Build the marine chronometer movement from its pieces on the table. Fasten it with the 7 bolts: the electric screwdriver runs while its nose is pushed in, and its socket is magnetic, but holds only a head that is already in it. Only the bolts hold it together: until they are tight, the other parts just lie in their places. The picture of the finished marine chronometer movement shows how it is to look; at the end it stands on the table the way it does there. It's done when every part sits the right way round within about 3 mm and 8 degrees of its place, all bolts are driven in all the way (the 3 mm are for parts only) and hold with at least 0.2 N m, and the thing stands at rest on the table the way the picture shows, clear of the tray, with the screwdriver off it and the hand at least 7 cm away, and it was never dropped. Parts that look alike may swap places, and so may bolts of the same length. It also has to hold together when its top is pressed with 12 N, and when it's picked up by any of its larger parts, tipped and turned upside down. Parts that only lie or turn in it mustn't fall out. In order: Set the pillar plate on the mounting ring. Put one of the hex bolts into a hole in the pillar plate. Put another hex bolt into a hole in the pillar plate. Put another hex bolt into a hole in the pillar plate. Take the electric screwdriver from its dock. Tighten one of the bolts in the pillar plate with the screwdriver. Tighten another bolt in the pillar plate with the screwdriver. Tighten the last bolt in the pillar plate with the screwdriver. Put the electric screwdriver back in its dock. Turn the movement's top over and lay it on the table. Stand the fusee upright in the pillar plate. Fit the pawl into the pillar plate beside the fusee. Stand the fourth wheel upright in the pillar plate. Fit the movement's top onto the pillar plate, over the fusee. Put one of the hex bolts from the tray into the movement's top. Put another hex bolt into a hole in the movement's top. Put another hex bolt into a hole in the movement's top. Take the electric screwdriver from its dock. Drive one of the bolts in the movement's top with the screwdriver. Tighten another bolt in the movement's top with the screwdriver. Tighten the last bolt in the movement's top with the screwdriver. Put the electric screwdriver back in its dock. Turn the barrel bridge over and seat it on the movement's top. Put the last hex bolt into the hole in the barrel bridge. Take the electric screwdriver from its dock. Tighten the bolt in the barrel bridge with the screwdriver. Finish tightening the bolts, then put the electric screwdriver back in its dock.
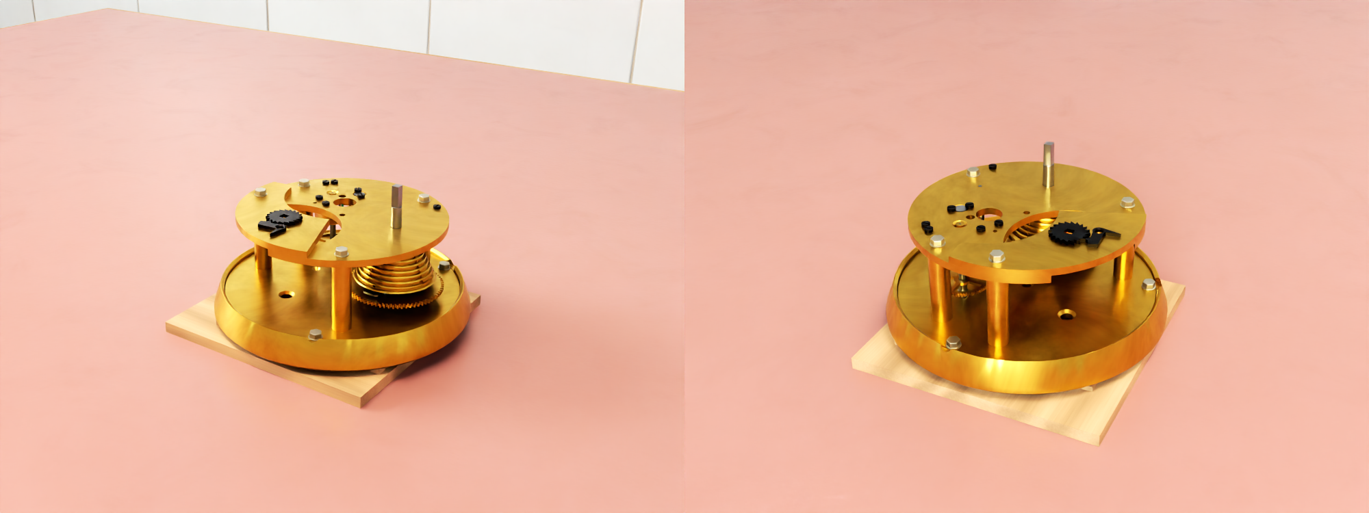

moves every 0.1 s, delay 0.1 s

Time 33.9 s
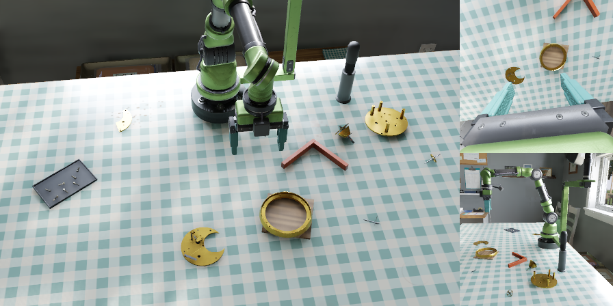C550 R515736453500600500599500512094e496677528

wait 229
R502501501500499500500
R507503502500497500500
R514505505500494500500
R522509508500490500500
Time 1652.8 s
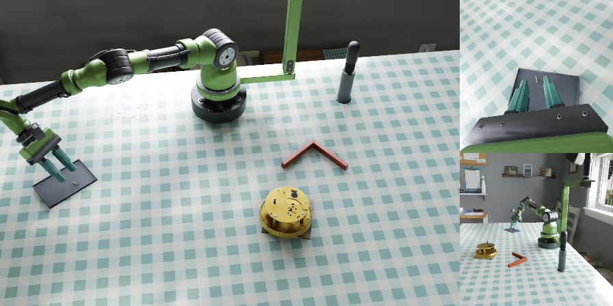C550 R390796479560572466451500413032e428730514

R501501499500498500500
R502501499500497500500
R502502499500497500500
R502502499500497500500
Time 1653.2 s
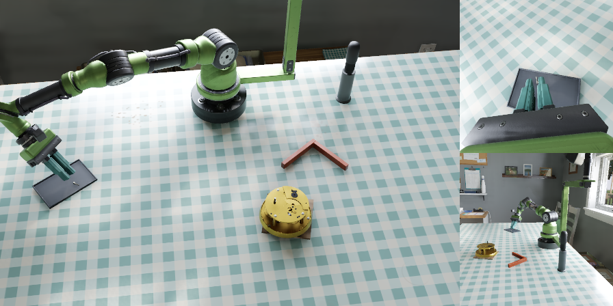C550 R391796479561572468454500411012e428730514

R502502499500497500500
R502502498500497500500
R503503498500497500500
R504505498
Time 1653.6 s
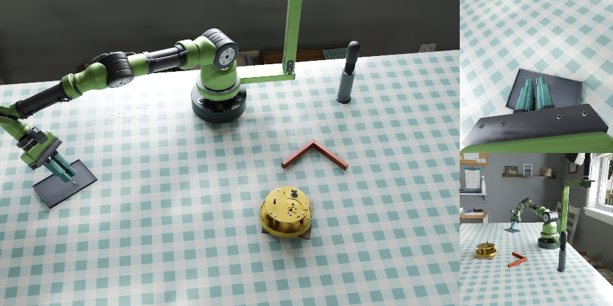C550 R392797478563572471458500409012e427732513

R505507498500498500500
R505506498
R505505498
R503504498
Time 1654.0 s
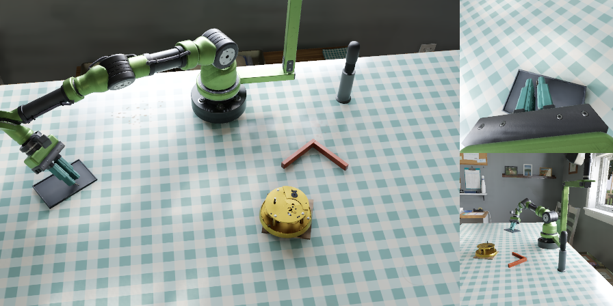C550 R394800477564572472460500408012e428732512

R502503499
R502502500
hold
hold
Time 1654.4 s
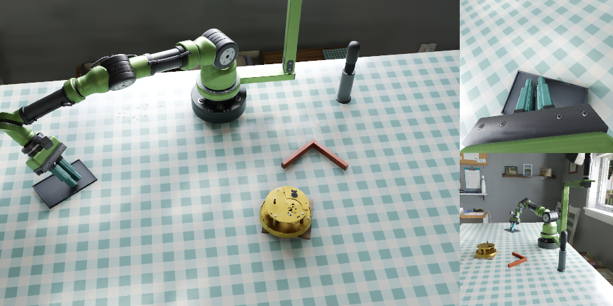C550 R395800477563572472460500408012e429732511

R500502500500500500488
hold
hold
hold
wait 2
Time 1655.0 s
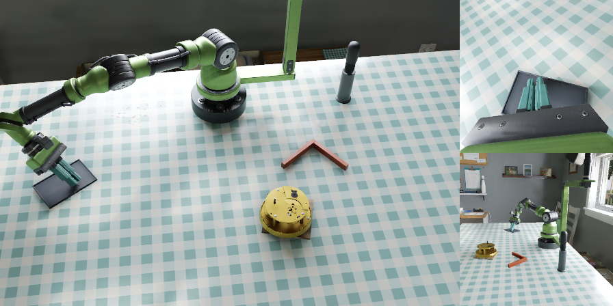C550 R395800477564572472460500408006e429732511

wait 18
R501501499
R501499499
R502495498
R507492494500500502500
R514490490501500504500e519481484
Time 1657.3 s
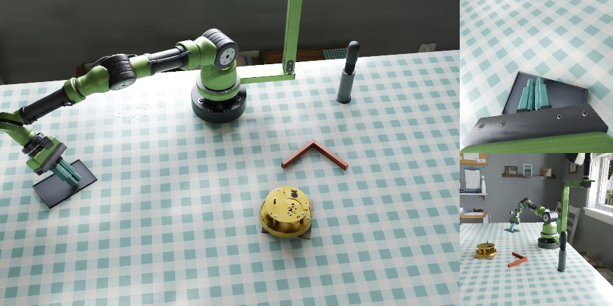C550 R395800476563572472460500408006e429731511

R522490484501499507500
R528491479500498509500
R534493474501498511500
R537495472501498511500
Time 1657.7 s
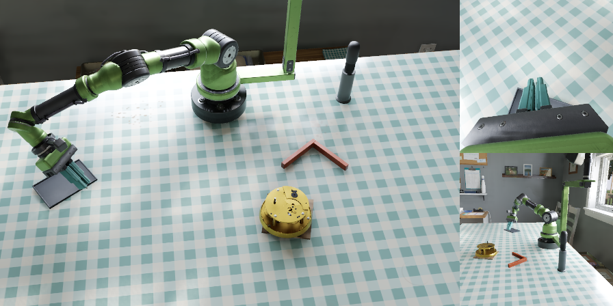C550 R404796470556578473462496408006e441721503

R538496473501498512500
R539497475501498512500
R542497477501498512500
R543497479502497511500e554485492
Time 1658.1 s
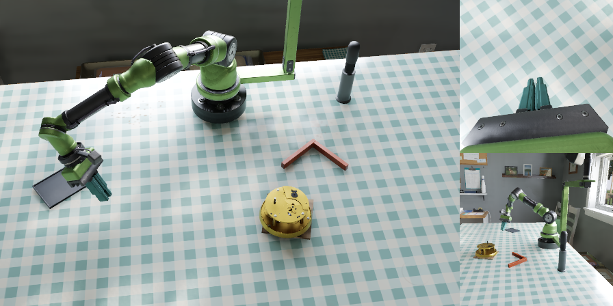C550 R423794457540588476466490406006e469708494

R544496481502497511500
R545495483502498511500
R545494484501498511500
R546494484502497511500
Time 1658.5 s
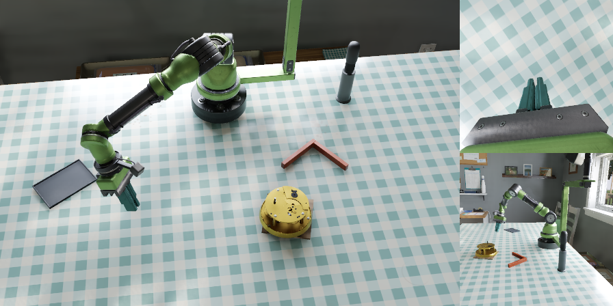C550 R440792450527594479471487405006e486703494

R545494485502497511500e552497510
R545494487502497512500
R545495490502497511500
R546496492502498511500
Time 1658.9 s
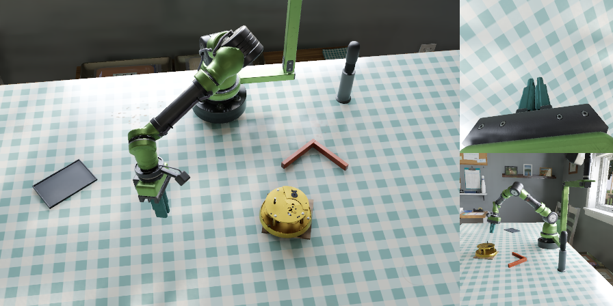C550 R460789444511598482477485404006e509701499

R546496493502498511500
R547496494503497511500
R548495495503497511500e542515519
R548495497503498511500
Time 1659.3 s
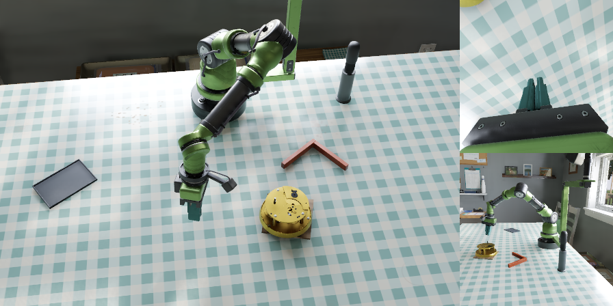C550 R480787440494599485484485403006e527703507

R546494498503498511500
R545495500503497511500
R545495502503497511500
R546495504503497511500
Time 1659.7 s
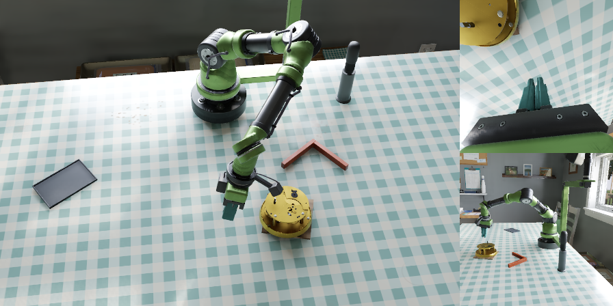C550 R500785440478597489490486401006e543710515

R547494506504498511500
R548494509504498511500e520521516
R547494510504498511500
R546494510504498511500e508509508
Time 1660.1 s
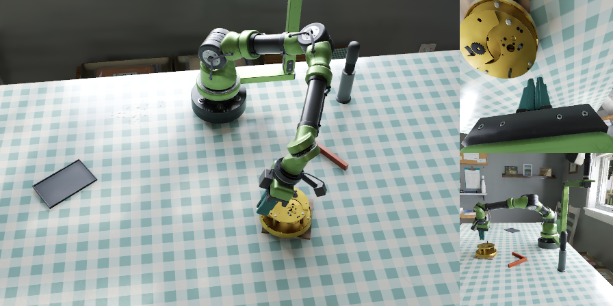C550 R521782443462592493495490401006e553719523

R545495512504497511500e501499503
R544496513504497511500e499498499
R537499512504498510500e498502495
R527503510503499508500e498505493
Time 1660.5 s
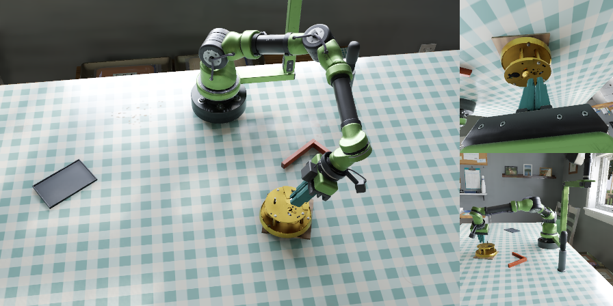C550 R541780448447585496500496400006e555721525

R516508507502499505500
R507510504501500503500e500504496
R501509502501500501500
R498506500
